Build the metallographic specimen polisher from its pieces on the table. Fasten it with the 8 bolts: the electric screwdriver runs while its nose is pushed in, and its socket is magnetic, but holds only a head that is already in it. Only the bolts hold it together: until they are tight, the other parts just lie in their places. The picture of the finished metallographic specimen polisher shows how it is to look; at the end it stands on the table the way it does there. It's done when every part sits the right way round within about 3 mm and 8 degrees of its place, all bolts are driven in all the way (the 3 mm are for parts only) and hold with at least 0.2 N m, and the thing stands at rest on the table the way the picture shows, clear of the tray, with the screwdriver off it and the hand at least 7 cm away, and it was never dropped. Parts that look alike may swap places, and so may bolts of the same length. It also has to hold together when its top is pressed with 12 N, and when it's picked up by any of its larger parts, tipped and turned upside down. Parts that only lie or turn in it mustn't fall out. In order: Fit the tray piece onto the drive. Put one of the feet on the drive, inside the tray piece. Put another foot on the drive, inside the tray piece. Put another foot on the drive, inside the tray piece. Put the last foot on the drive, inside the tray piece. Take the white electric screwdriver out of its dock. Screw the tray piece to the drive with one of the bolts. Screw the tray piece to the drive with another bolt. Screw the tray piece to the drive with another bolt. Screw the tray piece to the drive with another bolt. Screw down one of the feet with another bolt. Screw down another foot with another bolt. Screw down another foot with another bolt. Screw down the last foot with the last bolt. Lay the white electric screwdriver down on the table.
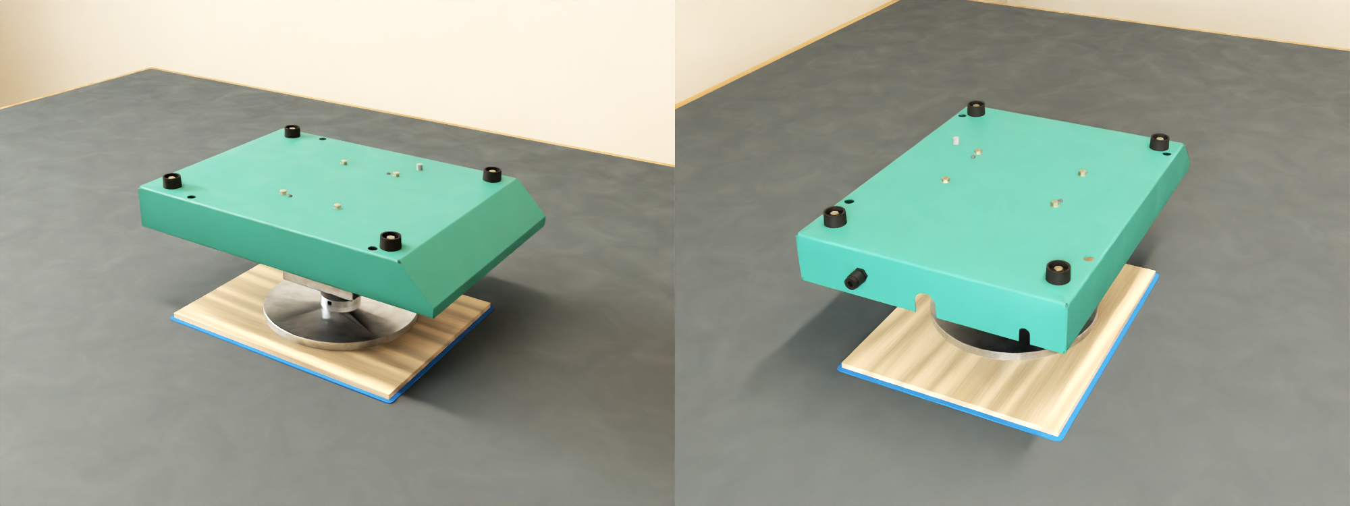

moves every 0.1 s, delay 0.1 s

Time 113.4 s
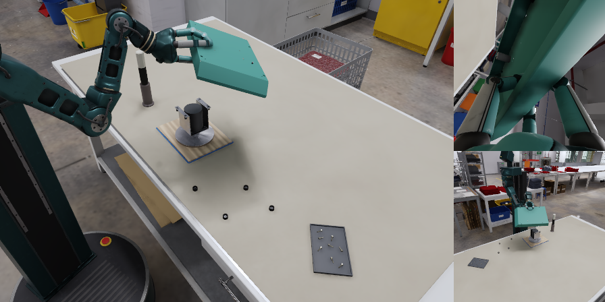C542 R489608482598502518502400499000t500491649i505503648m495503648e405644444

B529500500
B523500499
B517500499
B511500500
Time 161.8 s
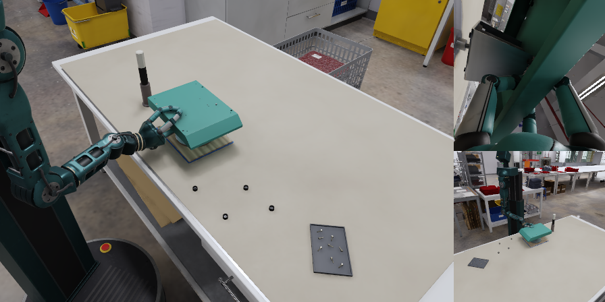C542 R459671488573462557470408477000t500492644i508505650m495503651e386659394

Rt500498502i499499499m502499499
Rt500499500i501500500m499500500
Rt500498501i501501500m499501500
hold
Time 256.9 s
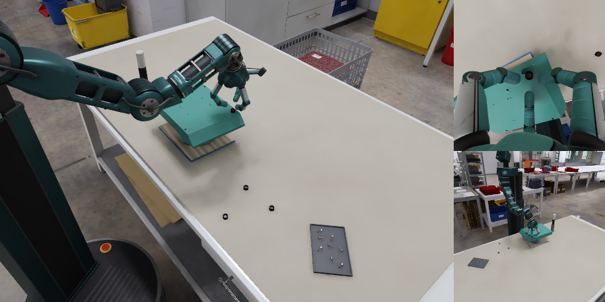C542 R505665490500600500464500407034t500475637i521512636m478513636e446626439

R508500483500504500500
R511501476500505501500i499500500
R514504468500507501500t500502499i497498499m503498499
R515507462500509500500t500504498i494496497m506496497
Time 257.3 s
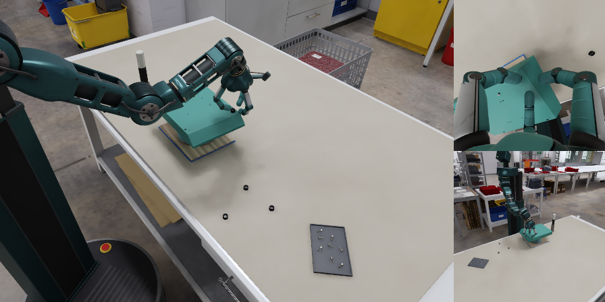C542 R508666483499600500459500409032t500476636i521512636m479512636e447627435

R513513459499510500500t500506497i492495495m508495495
R510518458499511501500t500499501i502501501m499501501
R507522458500511500500
R505525458500511500500i505503503
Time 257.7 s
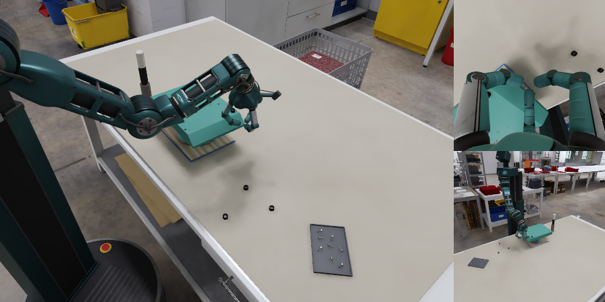C542 R514671466499600500446499416020t500480634i515509633m485509633e447632426

R504528459500511500500
R504528461500511499500
R502529463499511499500
R499528466499510500500
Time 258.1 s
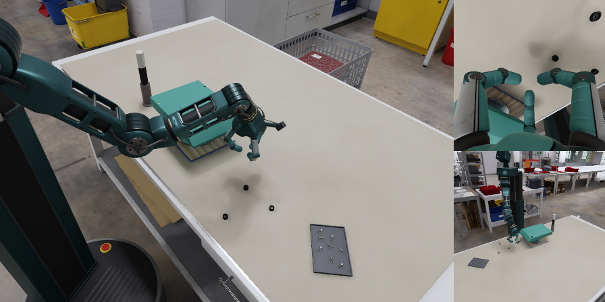C542 R516683448499600501432500426030t500477637i520512636m480511636e442639416

R497526472500508500500
R498523478500506499500
R499519485500504499500
R499515492499503500500
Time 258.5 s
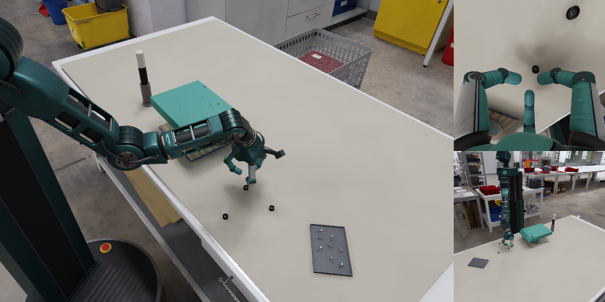C542 R515694435500600500424500435030t500477637i520512636m480511636e438643411

R499511497
R500507499
hold
hold
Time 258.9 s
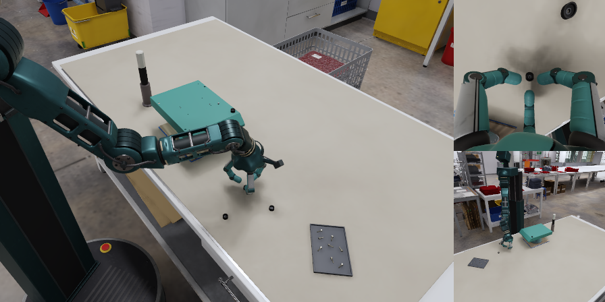C542 R515699433499600500422499438030t500477637i520512636m480511636e437644410

hold
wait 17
R500501500
R500504500
R500506499
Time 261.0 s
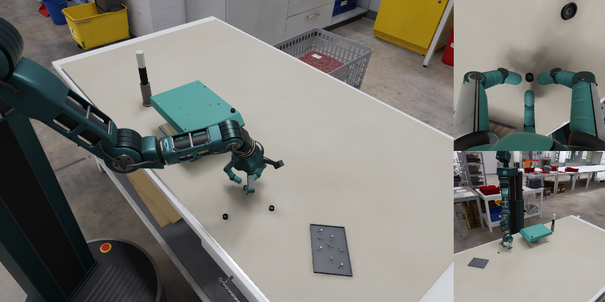C542 R515699433500600500422499437030t500477637i520512636m480511636e437644410

R499507499
R499507499
R500507500
R500506500t500501500i499500500
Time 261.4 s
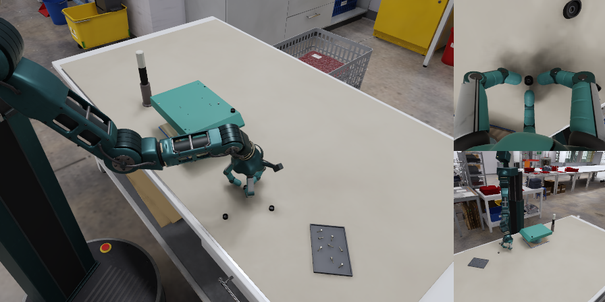C542 R515702433499600500422499437030t500477637i520512636m480511636e437644410

R500504500
R500503500
hold
R500501500
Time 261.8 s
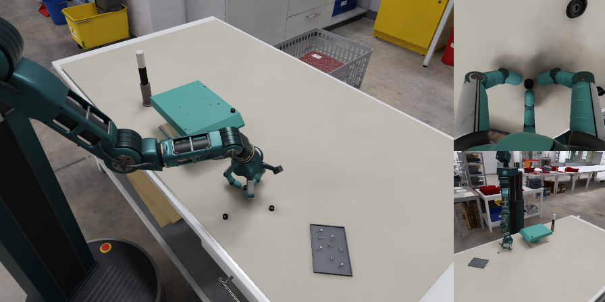C542 R515704433500600500422500437028t500478636i520511636m480511636e437644410

Rt500501500i499499500m501499500
Rt500504500i496498500m504498500
Rt500506500i495497500m505497500
Rt500504500
Rt500503500i496498500m504498500
R500501500t500503500i496498500m504498500
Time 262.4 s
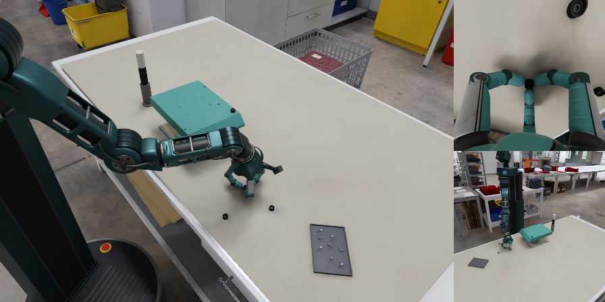C542 R515704433500600500422500437018t500483636i515509636m484509636e437644410

Ri496498500m504498500
Rt500503500i496498500m504498500
Rt500500499i498499498m502499498
Rt500503497i495497496m505497496
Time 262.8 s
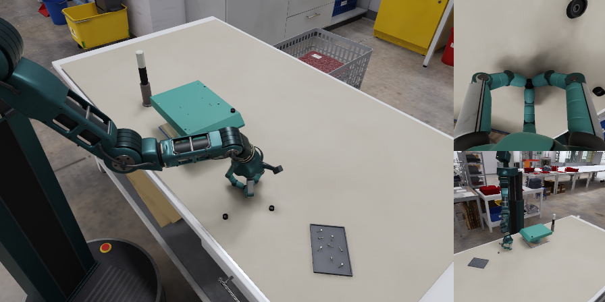C542 R515704433500600500422500437012t500485636i512507637m487507637e437644410

Rt500505496i492496494m508495494
Rm507496495
hold
hold
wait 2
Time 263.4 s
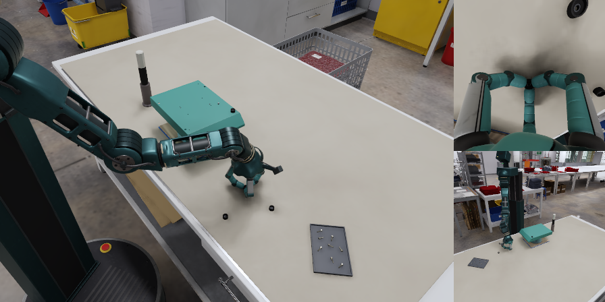C542 R515705433500600500422499437011t500486635i512507635m488507635e437644410

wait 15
Rt500504498
hold
hold
Rm507495495
Rm507495495
Rm507495495
Rm507495495
Rm507495495
Rm507495495
Rm507495495
Rm506495495
Rm506495495
Rm506495495
Rm506495495
Rm506495495
Rm506495495
Ri494495495m506495495
Ri494495495m506495495
Ri494495495m506495495
R500500500i494495495m506495495
R500498500i494495495m506495495
R500495500i494495495m506495495
R500492500i494495495m506495495
R499489501501500500500i494495495m506495495
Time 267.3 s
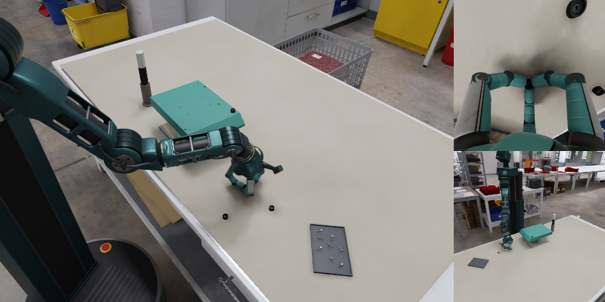C542 R515704433500600500422499437011t500486635i512507635m488507635e437644410

R498485503i494495495m506495495
R495480507502499501500i494495495m506495495
R490477511502498501500i494495495m506495495
R484474515503497502500i494495495m506495495
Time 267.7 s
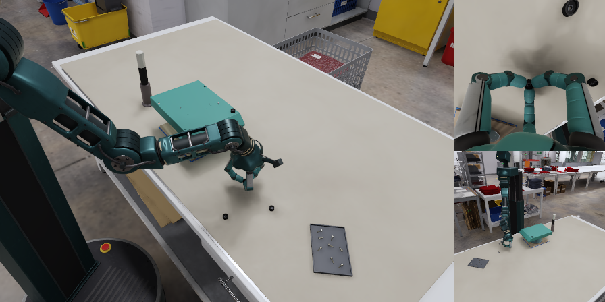C542 R514697434499600501422500437011t500486635i512507635m488507635e436645410

R479471519504496503500i494495495m506495495
R475468521505495503500i494495495m506495495
R471468521505495503500i494495495m506495495
R469468523505493502500i494495495m506495495
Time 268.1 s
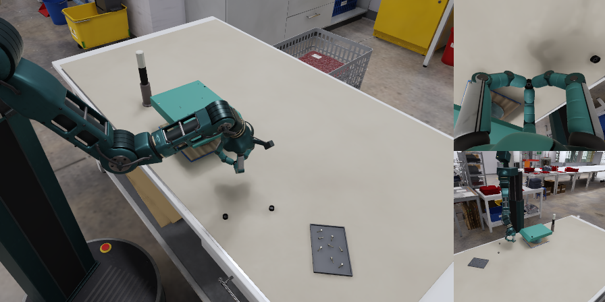C542 R505685442496600507426502433011t500486635i512507635m488507635e433646411

R468469525504492501500i494495495m506495495
R467471527504491501500i494495495m506495495
R467474528504489501500i494495495m506495495
R466478529503487501500i494495495m506495495
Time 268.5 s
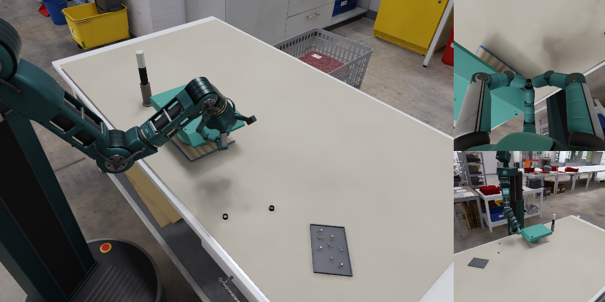C542 R491671453494599513434506425011t500486635i511507635m488507635e429648414

R465482531502486500500i494495495m506495495
R464486532501485500500i494495495m506495495
R463489533500484500500i494495495m506495495
R463492534500484500500i494495495m506495495
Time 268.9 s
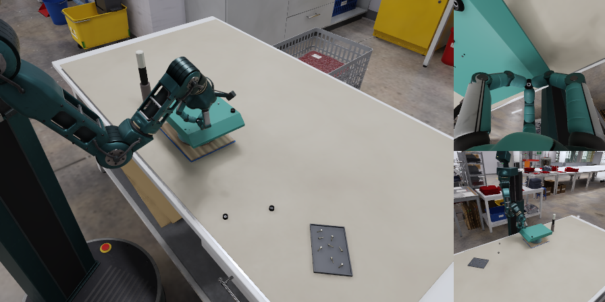C542 R476663466492599514451509413011t500486635i511507635m488507635e426649419

R465494534499484500500i494495495m506495495
R467496535498484499500i494495496m506495496
R467497537497484498500i494495496m506495496
R468498538497484497500i494495495m506495495
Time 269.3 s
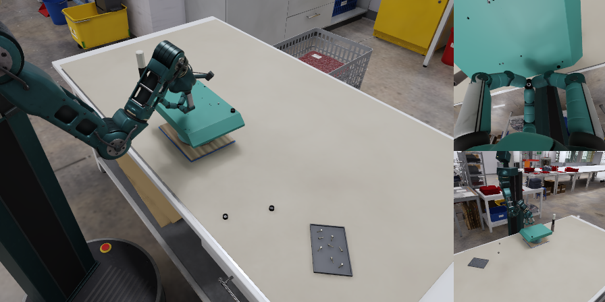C542 R460660481490599510474507404011t500486635i511507635m488507635e422648427

R470500539497483496500i494495495m506495495
R472502539497483496500i494494495m506495495
R473505536498485496500i494494495m506495496
R477509530499488496500i494494495m506495496
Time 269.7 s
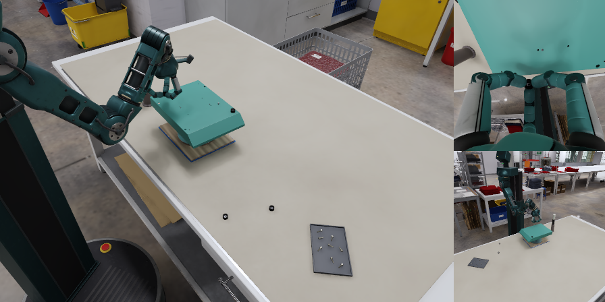C542 R447660498494600502499502400011t500486635i511507635m488507635e418645438

R481513523499491497500i494494495m506495496
R487514516499494498500i494494495m506495495
R494513508500496499500i494494495m506495495
R498510503i494494495m505495495
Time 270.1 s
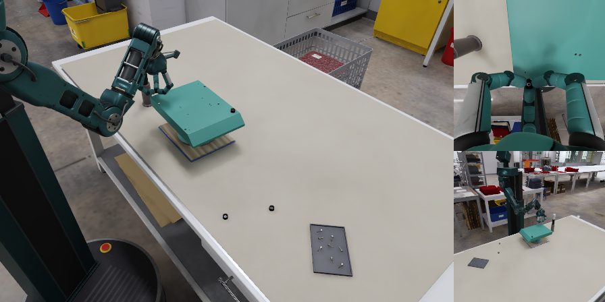C542 R438665508499600499514499401011t500486635i511507635m488507635e414644444

R499507501i494494495m505495496
R500504500i494494495m505495496
Ri494494495m505494496
Ri494494495m505494496
